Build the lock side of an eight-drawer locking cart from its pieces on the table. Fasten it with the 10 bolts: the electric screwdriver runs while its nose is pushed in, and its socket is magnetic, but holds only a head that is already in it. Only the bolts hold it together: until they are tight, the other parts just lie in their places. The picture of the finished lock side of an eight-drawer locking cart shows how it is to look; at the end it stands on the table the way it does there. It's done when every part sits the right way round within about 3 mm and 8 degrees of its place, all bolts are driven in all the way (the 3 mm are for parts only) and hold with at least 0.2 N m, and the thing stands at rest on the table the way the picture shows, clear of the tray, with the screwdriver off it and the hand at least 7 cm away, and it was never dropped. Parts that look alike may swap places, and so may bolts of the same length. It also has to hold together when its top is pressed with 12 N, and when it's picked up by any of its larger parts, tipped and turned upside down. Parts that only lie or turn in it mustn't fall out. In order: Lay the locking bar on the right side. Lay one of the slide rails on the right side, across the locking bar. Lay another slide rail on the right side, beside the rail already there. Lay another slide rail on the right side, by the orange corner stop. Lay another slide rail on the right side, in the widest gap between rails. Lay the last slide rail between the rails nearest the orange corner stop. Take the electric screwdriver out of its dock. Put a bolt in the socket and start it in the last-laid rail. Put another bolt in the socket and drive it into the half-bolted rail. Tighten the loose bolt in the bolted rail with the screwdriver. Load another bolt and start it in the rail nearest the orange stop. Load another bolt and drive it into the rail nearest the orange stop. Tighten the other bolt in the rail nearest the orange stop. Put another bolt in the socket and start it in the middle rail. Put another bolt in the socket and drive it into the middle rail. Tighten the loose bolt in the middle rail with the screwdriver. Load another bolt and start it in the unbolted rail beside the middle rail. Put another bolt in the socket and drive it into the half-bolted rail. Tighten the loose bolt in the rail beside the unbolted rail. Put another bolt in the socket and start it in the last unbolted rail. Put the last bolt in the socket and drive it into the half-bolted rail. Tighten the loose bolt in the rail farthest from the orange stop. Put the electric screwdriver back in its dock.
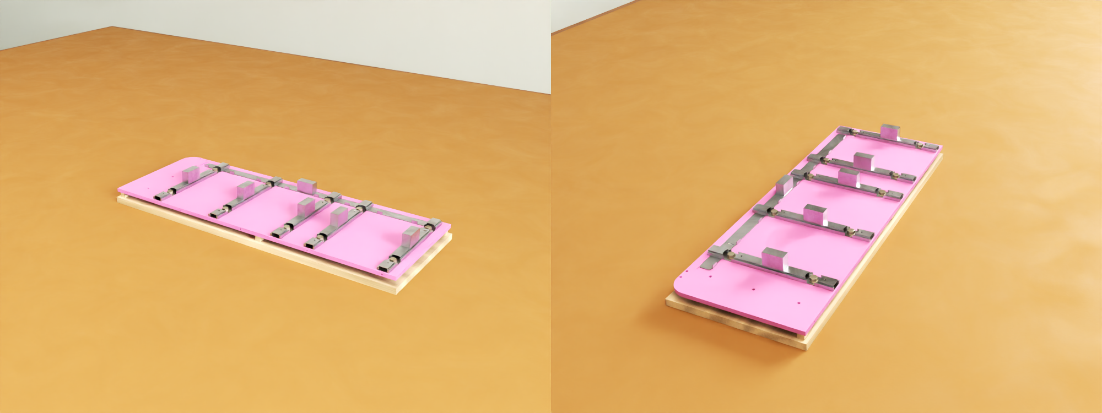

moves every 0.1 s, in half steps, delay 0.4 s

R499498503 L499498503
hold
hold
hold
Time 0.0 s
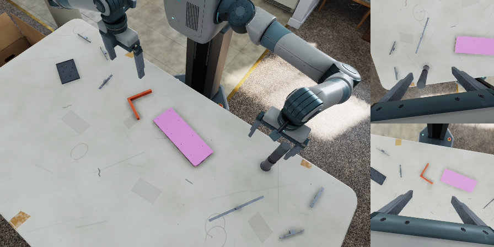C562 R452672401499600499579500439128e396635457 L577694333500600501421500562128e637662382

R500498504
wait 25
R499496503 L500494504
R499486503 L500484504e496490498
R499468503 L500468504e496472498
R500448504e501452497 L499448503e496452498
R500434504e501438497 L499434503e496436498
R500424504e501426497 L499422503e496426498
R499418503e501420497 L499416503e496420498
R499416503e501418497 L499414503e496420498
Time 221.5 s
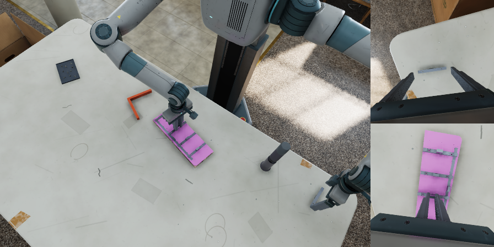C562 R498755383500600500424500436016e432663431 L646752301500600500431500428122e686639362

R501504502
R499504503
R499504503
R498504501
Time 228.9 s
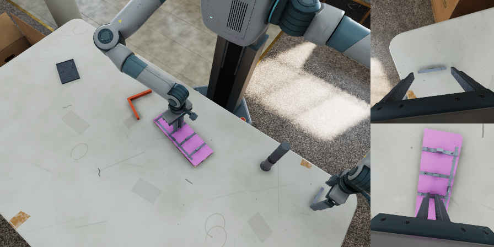C562 R498757383500600500424500436016e433671434 L646753301500600500431500428122e685640362

L500528504
L499520503
L499512503
hold
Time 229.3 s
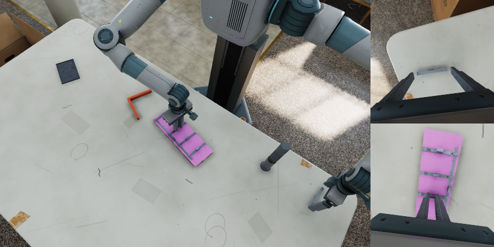C562 R498757382500600500424500436016e433671434 L646757301500600500431500428122e683640360

hold
hold
L499498503499500498474
hold
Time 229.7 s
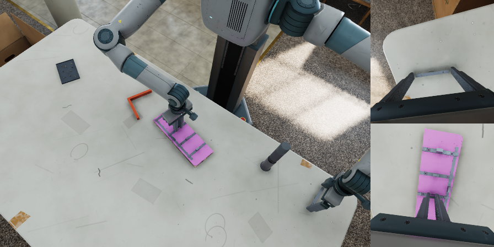C562 R498757382500600500424500436016e433671434 L646761301500600500432500427122e682640358

hold
hold
hold
hold
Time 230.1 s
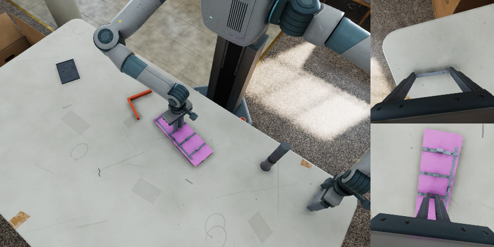C562 R498757382500600500424500436016e433671434 L646761301500600500432500427107e682640358

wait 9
R499498503
hold
hold
R499500503
hold
hold
R499500503
hold
hold
hold
hold
hold
R499498503
hold
R501498502
R500500500
hold
hold
hold
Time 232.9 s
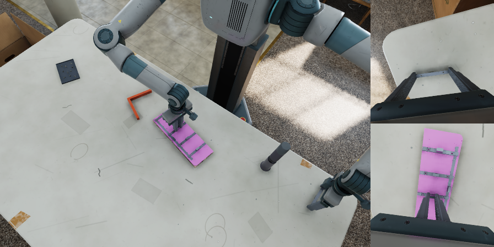C562 R498757382500600500424500436016e433671434 L646761301500600500432500427107e682640358

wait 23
R499500503498500501515
R499500503498500501509
hold
R501498502500500500500
hold
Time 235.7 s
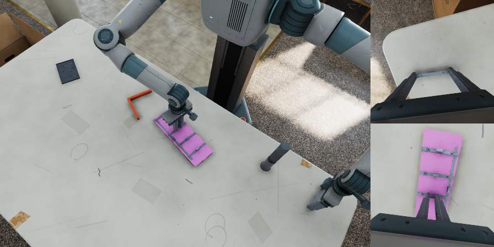C562 R498757382500600500424500436019e433671434 L646761301500600500432500427107e682640358

hold
hold
hold
hold
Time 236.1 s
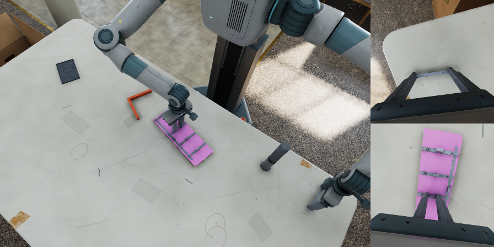C562 R498757382500600500424500436025e433671434 L646761301500600500432500427107e682640358

hold
R499498503
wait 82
R499492503 L499482503
R499482503 L499460503
R499460503 L492438498
R499440503 L482424492
R490434506497498495500 L464432477
R474440511493498492504 L445446460
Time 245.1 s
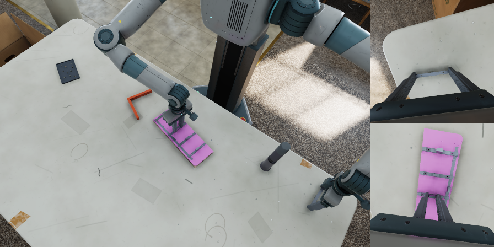C562 R498756382500600500424500436025e433671434 L646759301500600500432500427107e683640359

R450448517488496484500 L426458443
R429452525483494478500 L412462431
R411448533477492472500 L400462423
R401444541472490468500 L397460421
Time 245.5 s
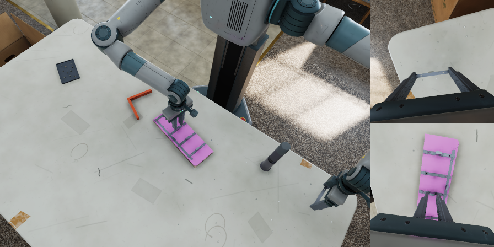C562 R497747383501600498424500435029e429666435 L642749298500600500432500427107e684639360

R396440544471490466500 L395460422
R393440543471490466500e425476686 L396462424498500501500e402492427
R391438540469492467500 L393464435
R391438540469492467500 L392462449499500503500
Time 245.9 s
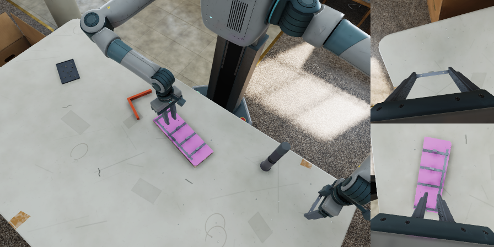C562 R484739387515598488427503432029e415662455 L627743286500600500431500427107e672639349

R391438542468492468500 L389462479503498505500
R392438544468492468500 L387462508505498509500
R392438544468492468500 L386466538507498512500
R392436541466492469500 L385470557508496514500e467490482
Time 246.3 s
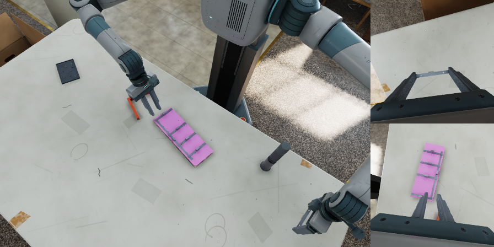C562 R470731392532592475431504428029e404659485 L612738276500600500432500427107e658638338

R392438541466492469500 L383470570510496513500
R395442538467494471500 L382468575512496514500
R407450535472494475500 L380468576512496514500
R426458529476496479500 L379466574512496514500
